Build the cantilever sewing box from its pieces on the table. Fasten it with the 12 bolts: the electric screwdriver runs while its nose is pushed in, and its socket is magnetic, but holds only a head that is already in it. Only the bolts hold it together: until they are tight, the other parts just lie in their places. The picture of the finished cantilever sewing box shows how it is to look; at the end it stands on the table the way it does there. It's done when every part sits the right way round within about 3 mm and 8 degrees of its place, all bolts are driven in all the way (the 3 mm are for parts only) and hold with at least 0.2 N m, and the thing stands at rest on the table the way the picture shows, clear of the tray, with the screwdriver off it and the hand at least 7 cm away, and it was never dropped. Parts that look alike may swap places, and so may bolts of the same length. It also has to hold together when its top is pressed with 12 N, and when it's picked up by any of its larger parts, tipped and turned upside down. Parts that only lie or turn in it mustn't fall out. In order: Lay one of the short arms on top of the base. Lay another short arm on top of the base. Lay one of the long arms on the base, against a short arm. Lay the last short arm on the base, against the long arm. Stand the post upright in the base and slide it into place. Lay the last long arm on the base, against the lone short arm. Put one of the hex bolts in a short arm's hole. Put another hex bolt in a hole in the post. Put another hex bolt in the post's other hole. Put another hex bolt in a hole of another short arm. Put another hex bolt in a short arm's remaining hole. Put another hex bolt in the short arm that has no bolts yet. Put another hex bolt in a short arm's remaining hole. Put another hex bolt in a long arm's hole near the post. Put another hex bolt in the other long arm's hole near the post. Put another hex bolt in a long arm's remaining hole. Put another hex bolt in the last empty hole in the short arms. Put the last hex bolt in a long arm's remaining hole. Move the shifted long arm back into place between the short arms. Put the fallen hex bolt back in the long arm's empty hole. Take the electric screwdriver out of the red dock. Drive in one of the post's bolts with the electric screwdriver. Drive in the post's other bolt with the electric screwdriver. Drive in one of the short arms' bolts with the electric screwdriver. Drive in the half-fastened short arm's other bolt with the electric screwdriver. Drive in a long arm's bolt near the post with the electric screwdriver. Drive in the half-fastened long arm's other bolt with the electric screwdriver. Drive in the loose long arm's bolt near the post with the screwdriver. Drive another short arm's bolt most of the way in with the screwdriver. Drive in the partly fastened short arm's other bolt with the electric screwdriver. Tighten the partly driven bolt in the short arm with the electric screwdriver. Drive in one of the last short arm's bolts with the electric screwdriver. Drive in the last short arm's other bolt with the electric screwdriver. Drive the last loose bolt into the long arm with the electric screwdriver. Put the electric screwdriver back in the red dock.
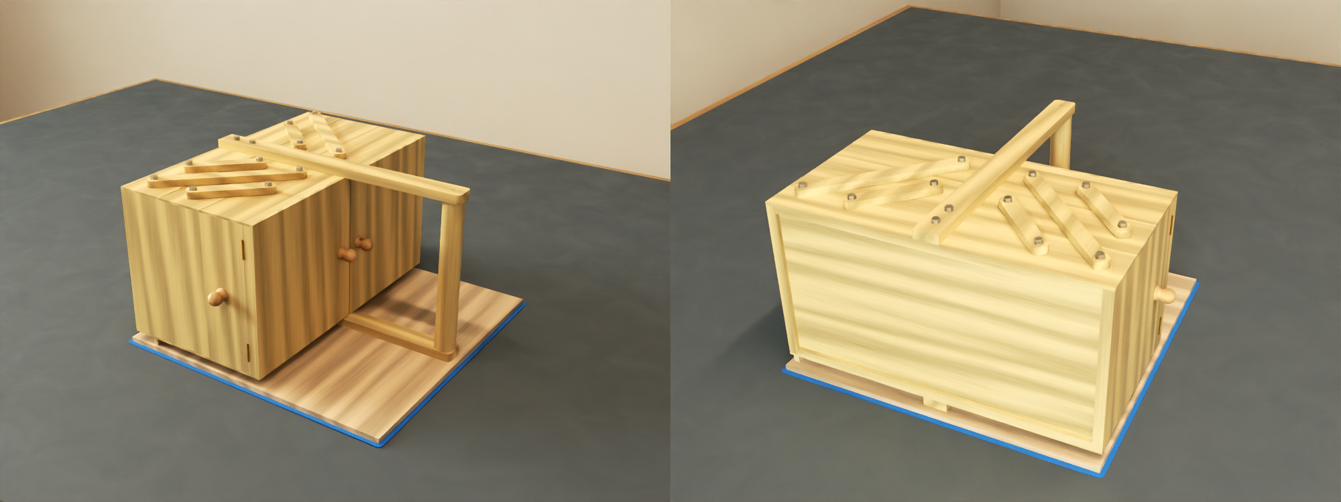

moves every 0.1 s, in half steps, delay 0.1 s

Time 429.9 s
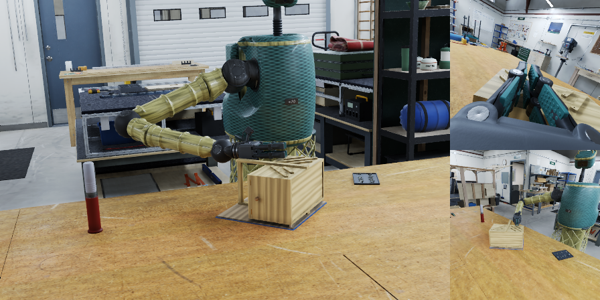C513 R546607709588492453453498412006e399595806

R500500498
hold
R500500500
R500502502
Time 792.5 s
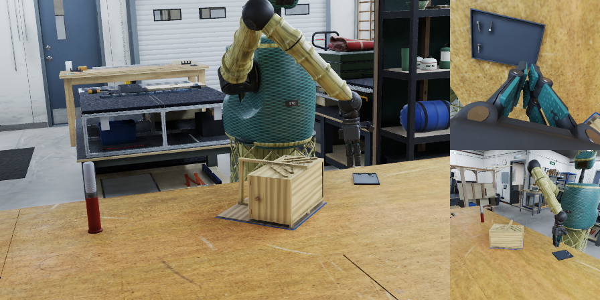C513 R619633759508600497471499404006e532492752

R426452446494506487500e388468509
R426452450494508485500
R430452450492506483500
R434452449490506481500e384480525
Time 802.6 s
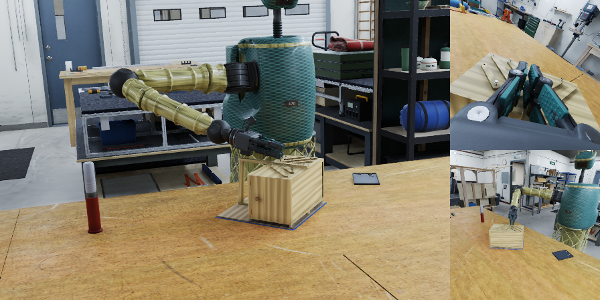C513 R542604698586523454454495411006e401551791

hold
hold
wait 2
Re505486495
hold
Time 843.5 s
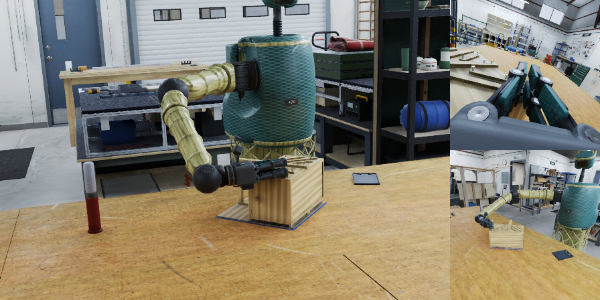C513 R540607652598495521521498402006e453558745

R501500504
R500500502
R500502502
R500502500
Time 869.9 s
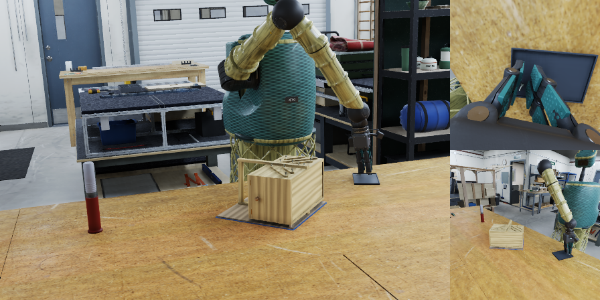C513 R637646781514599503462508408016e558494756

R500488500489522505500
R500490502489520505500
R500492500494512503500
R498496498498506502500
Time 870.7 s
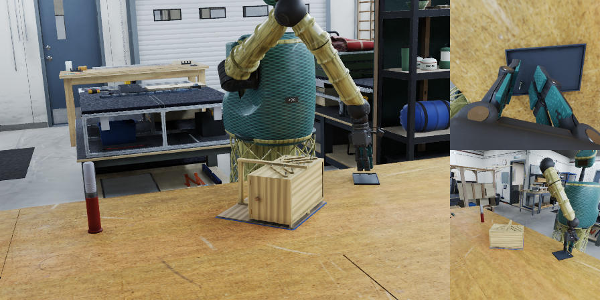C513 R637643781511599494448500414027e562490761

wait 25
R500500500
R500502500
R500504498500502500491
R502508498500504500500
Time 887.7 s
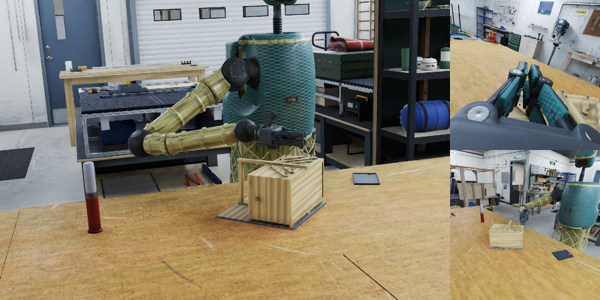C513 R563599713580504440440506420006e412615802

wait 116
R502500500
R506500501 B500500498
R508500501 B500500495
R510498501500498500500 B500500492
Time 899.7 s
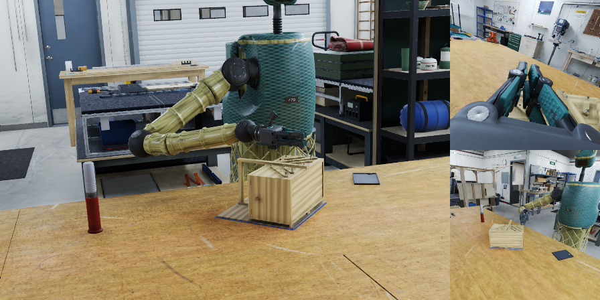C513 R564599713580504440440506421006e412616802

R514498502 B500500489
R520500501500496500500 B500500487
R526500501 B500500484
R530500500500494500500 B500500482
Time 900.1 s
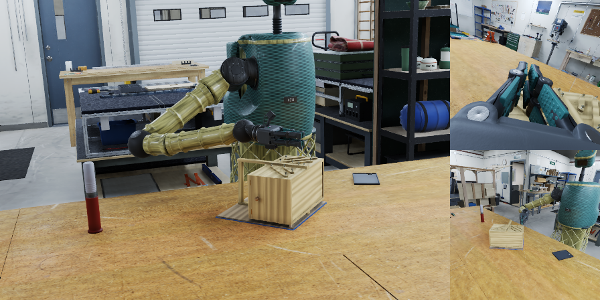C513 R561599713579504439438506421006e411616805

R536500503500494500500 B500500480
R542498502500492500500 B500500479
R546500500500492500500 B500500478
R550500501500492500500 B500500477
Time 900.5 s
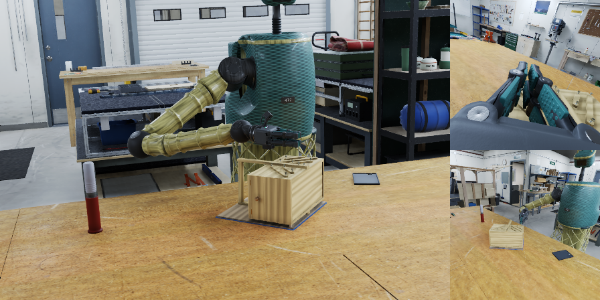C513 R558599713578503437437506422006e410617807

R552500503500492500500 B500500477
R554498503500492500500 B500500477
R554500501500490500500 B500500477
R554500501500490500500 B500500478
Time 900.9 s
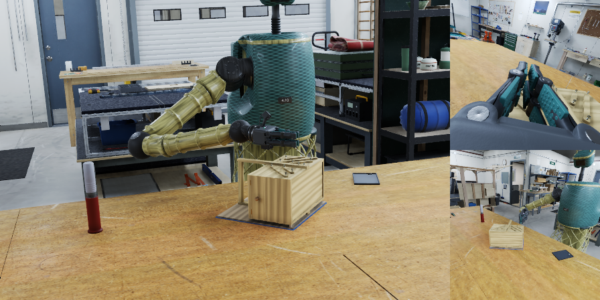C513 R557599713577503437436506423006e410619810

R554500501500492500500 B500500480
R554500501500492500500 B500500482
R550498501500492500500e527504463 B500500483
R544500500500492502500 B500500485
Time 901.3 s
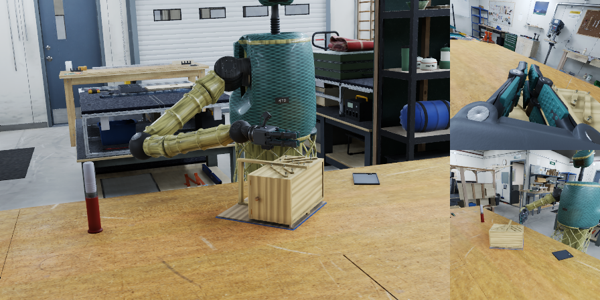C513 R558599713577503437437506423006e411620810

R540500501500492502500 B500500488
R536500501500494500500 B500500492
R532500502502496500500 B500500495
R524498501500496500500 B500500497
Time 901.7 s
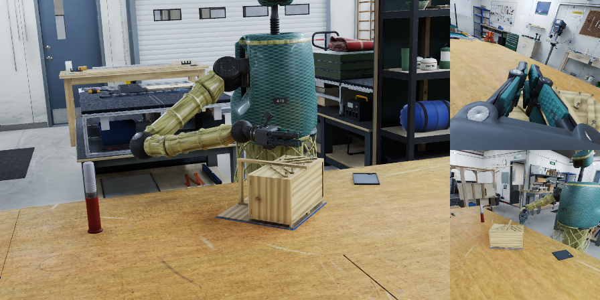C513 R560599713579503438438505422006e413619809

R516498500
R514500500500498500500
R512500500
hold
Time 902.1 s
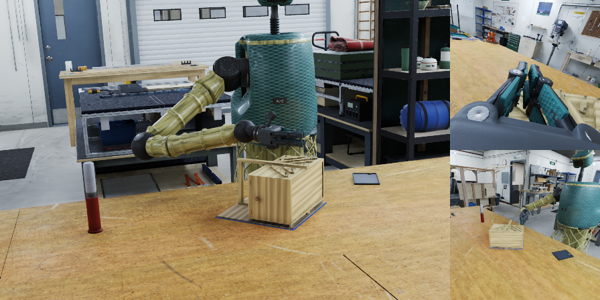C513 R563599713579503439439505421006e414620807

hold
R500500502
hold
hold
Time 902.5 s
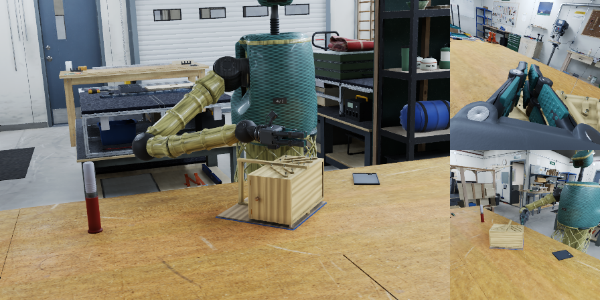C513 R563599713580503439439505421006e415620806

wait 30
R500500502
R498500502498502498500
R497500504
hold
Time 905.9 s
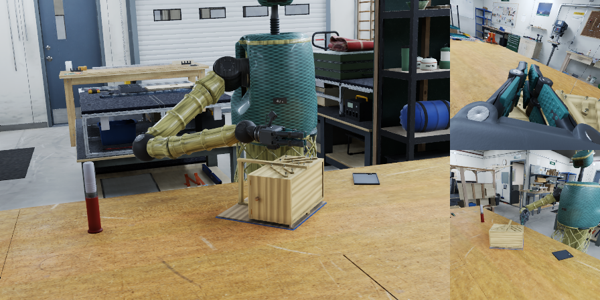C513 R563599713579502439439506421006e415621807

R500498500
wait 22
R500500500
R498504498
R497510496
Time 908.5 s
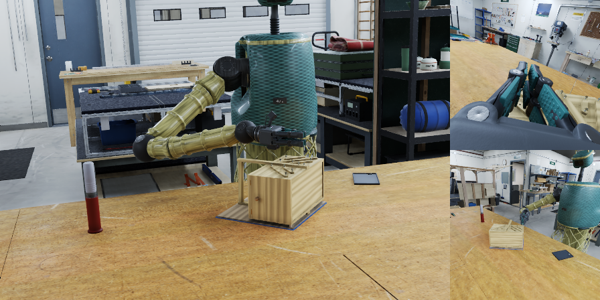C513 R563599713579502439439505421006e415622808

R497514494
R497516496
R498514498
R500510500
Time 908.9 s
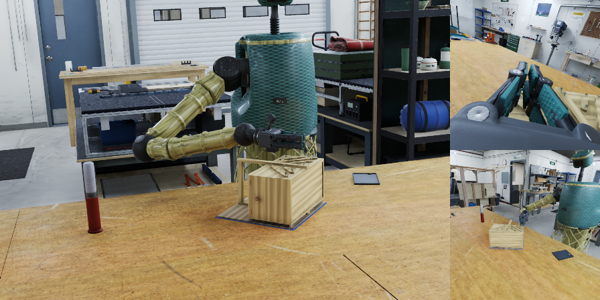C513 R562601712579502439439505421006e415622808

hold
R502502500
hold
hold
hold
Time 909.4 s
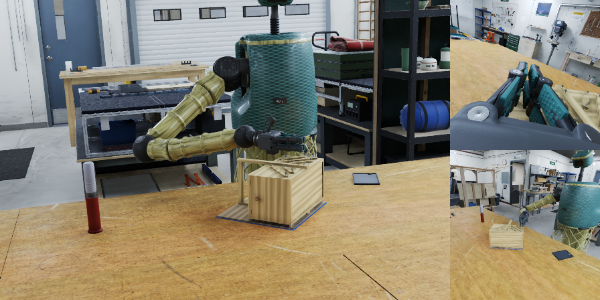C513 R562603712579502439439505421006e415623809

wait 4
R500500500
R500502500
hold
R502502500
R502502500
R500504500
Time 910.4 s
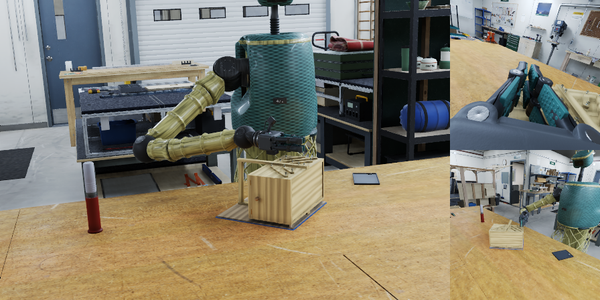C513 R562603712579502439439505421006e415623809

hold
R500502500
hold
hold
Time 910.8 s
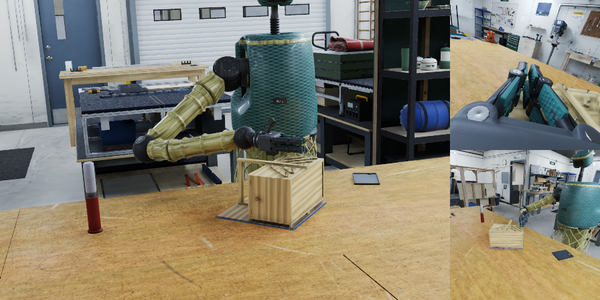C513 R562604712579502439439505421006e415623809

hold
hold
Re491478491
hold
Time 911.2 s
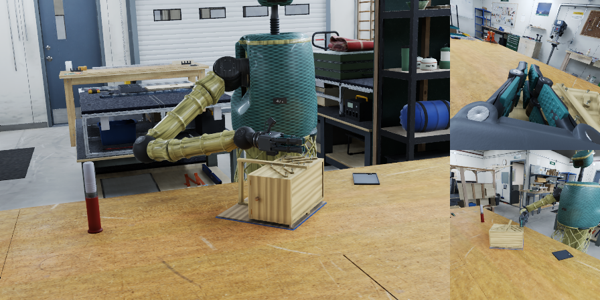C513 R562604712579502439439506421006e415623809

hold
hold
hold
hold
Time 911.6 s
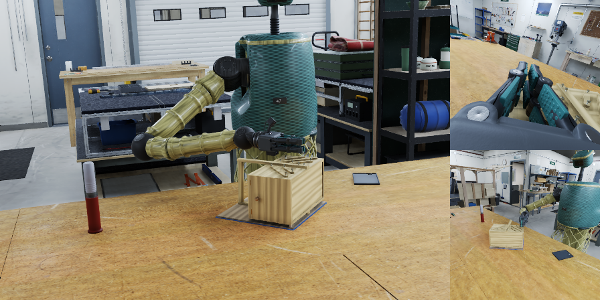C513 R562604712579502439439506421006e414620808

R502502500
hold
R500504500
R500502500
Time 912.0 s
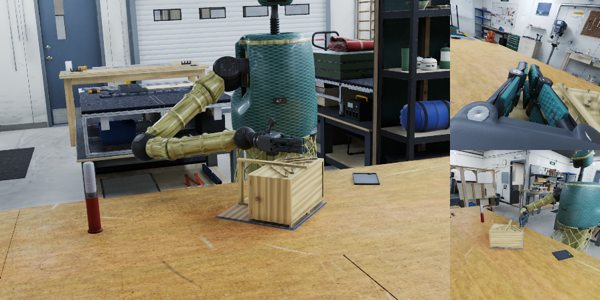C513 R562604712579502439439505421006e414620808

hold
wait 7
R500502500
R500506500
R500506500
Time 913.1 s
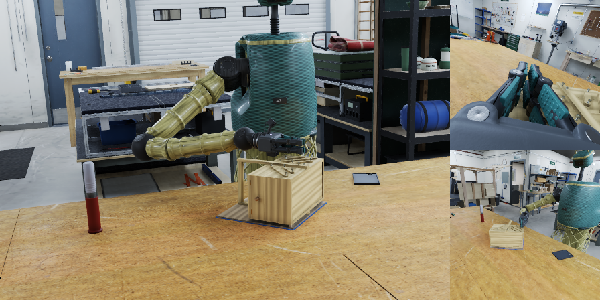C513 R562605712579502439439505421006e414621808

R502506500
hold
R502504502
R500504500
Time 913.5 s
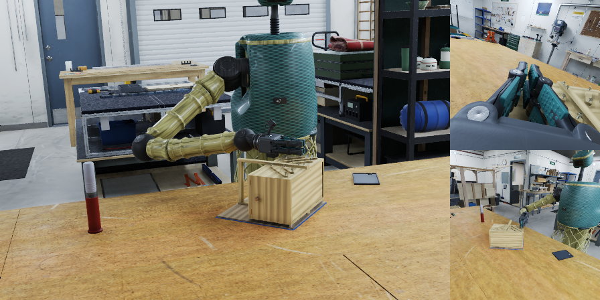C513 R562606712579502439439505421006e414621809

R500504498
hold
hold
R500502498
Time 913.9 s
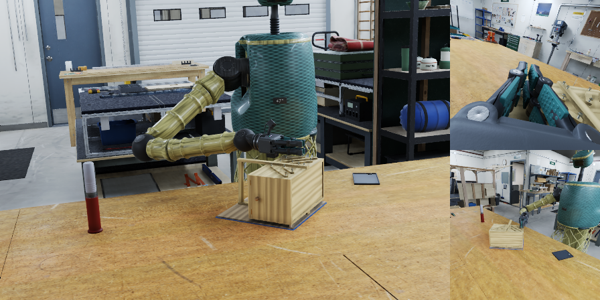C513 R562606712579502439439506421006e414621809

R502502498
R502502500
hold
R500502502
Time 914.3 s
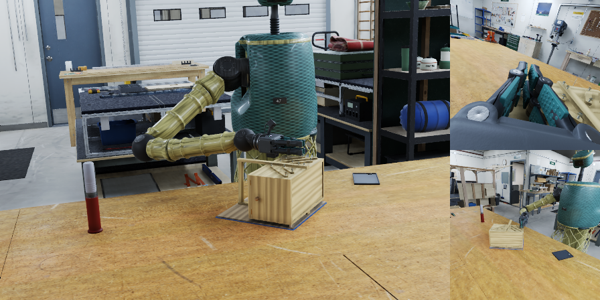C513 R562606712579502439439505421006e414621809

hold
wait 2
R500502500
hold
hold
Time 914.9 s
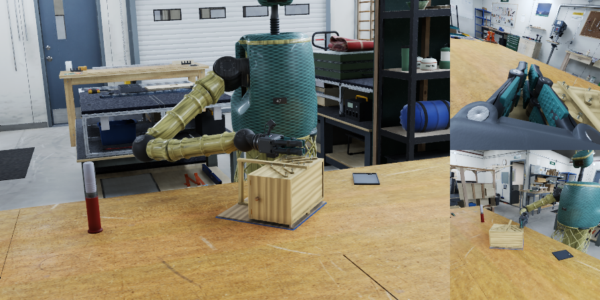C513 R562606712579502439439505421006e414622809

hold
hold
hold
hold
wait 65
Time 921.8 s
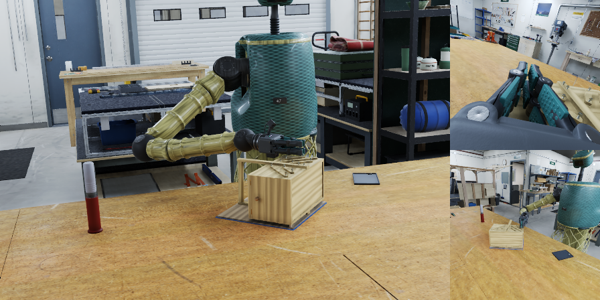C513 R562606712579502439439505421005e414622809

hold
hold
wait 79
R500502500500500500514
R500502500500500500507
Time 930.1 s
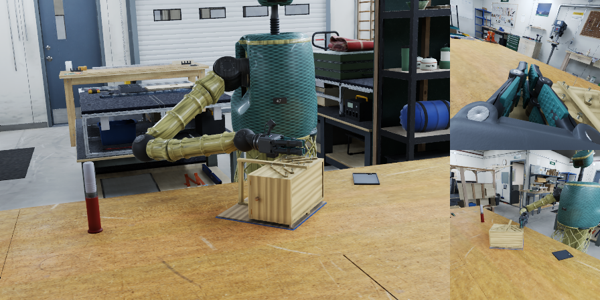C513 R562606712579502439439505421005e414622809

hold
hold
hold
hold
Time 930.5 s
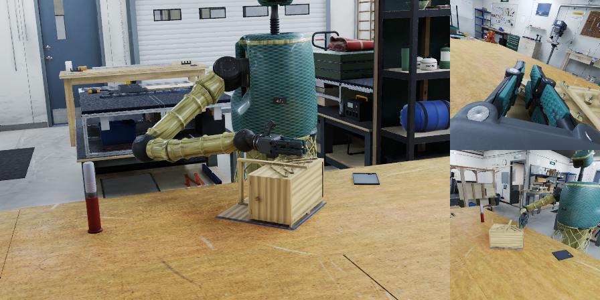C513 R562606712579501439439505421013e414622809

hold
R502496500
R502488500
R508478497502500502500e502488482
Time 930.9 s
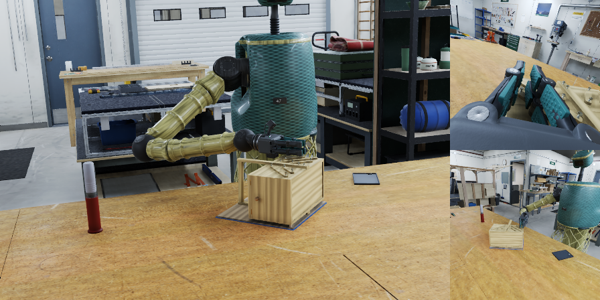C513 R562606712579502439439505421013e414622809

R519472494503500506500
R534468490504498513500
R546468486506498517500
R561480482509496521500
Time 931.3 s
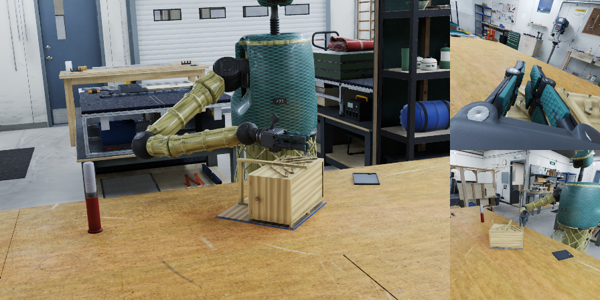C513 R566601711579506439439504421013e415616802

R571492481511496526500e542422411
R579502484512494530500e554422408
R586514491514494532504
R585522499516492534500e572424411
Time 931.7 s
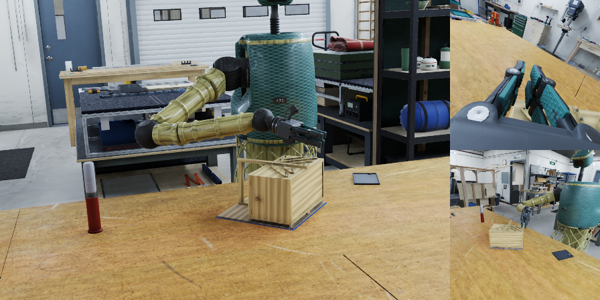C513 R580598707578524443441499419013e424601783

R582526505516492534500
R577530514516492534500e578432428
R572532520516492534504
R571538528516490534500e586446443
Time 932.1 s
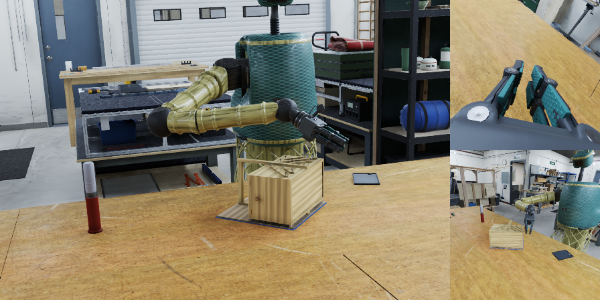C513 R598604707572548451446495416017e440586766

R574542534516490534500
R573544542516490532500e597464452
R572542552516490532506
R567540561516488532500e599472465
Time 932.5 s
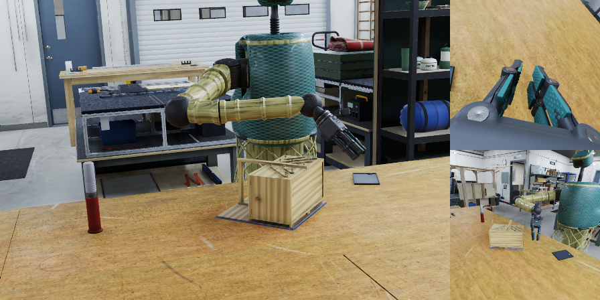C513 R614613714561570462454492411021e459576755

R564534567516488530500
R559540574516488528500e598480477
R557538576516490528500e597486483
R552538581516490528500e597492487
